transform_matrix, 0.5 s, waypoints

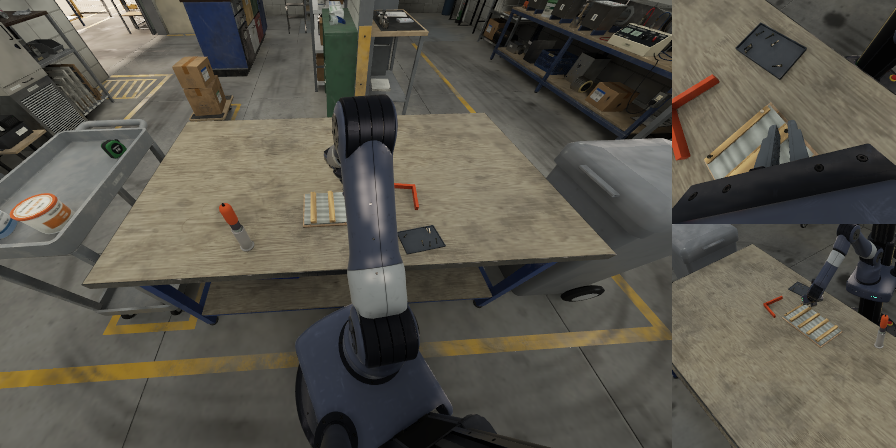R 447 -212 74, -45 -36 -82, -67 74 4, 14. Base. Camera 9 122 688, 55 -25 -80, -42 -91 0
matrix: -0.593 -0.667 -0.450 0.447 -0.561 0.744 -0.363 -0.212 0.577 0.037 -0.816 0.074; gripper: 0.014
base: 0.000 0.000 0.000

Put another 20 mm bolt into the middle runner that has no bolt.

matrix: -0.132 -0.888 -0.441 0.420 -0.727 0.389 -0.565 -0.224 0.673 0.246 -0.697 0.081
